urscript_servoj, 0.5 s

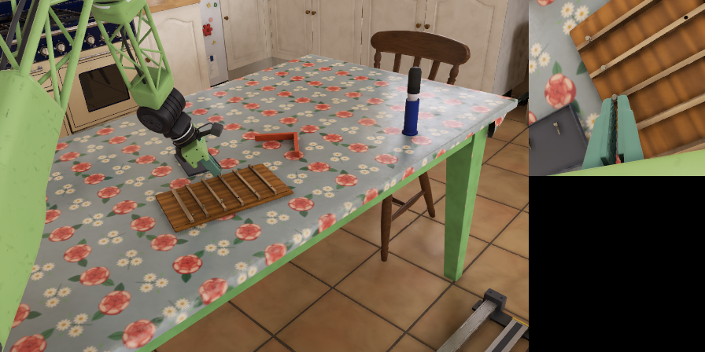R joints 1 49 106 -71 25 141, 908 -111 30, 25 -41 -88, -95 -28 -14, 5. Torso joints 609. Base. Camera -150 -360 633, 86 10 -50, 8 -99 -7
servoj([0.0157, 0.8631, 1.8509, -1.2407, 0.4339, 2.4549])
rq_move(242)
set_torso([0.609])
set_base([0.000, 0.000, 0.0000])

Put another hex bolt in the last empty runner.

servoj([0.0158, 0.8718, 1.8504, -1.2554, 0.4313, 2.4713])
rq_move(255)
set_base([0.000, 0.000, 0.0001])
